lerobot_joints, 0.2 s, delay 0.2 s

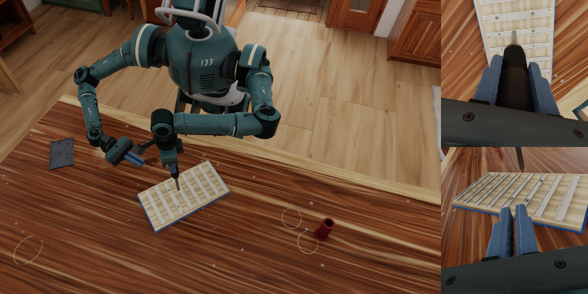R joints 36 58 -58 103 -33 40 -93, 435 -107 82, 16 97 -18, 99 -16 1, 5. L joints 100 22 -84 85 -81 100 5, 484 67 217, 1 0 -100, -86 -50 -1, 28. Torso joints 300. Base. Camera 978 407 1072, -57 -20 -80, -32 95 -1
{"right_j1.pos": 36.1, "right_j2.pos": 58.4, "right_j3.pos": -57.9, "right_j4.pos": 103.4, "right_j5.pos": -33.2, "right_j6.pos": 40.1, "right_j7.pos": -92.9, "right_grip.pos": 5, "left_j1.pos": 100.3, "left_j2.pos": 21.6, "left_j3.pos": -84.3, "left_j4.pos": 85.4, "left_j5.pos": -81.3, "left_j6.pos": 100.2, "left_j7.pos": 5.2, "left_grip.pos": 26, "t1.pos": 299.7, "forward.pos": 0.0, "left.pos": 0.0, "turn_left.pos": 0.0}

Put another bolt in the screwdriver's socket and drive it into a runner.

{"right_j1.pos": 36.0, "right_j2.pos": 58.5, "right_j3.pos": -57.9, "right_j4.pos": 103.4, "right_j5.pos": -33.2, "right_j6.pos": 40.0, "right_j7.pos": -92.9, "right_grip.pos": 7, "left_j1.pos": 97.7, "left_j2.pos": 27.6, "left_j3.pos": -85.5, "left_j4.pos": 87.4, "left_j5.pos": -83.8, "left_j6.pos": 98.5, "left_j7.pos": 0.8, "left_grip.pos": 0, "t1.pos": 299.8, "forward.pos": 0.0, "left.pos": -0.1, "turn_left.pos": 0.0}
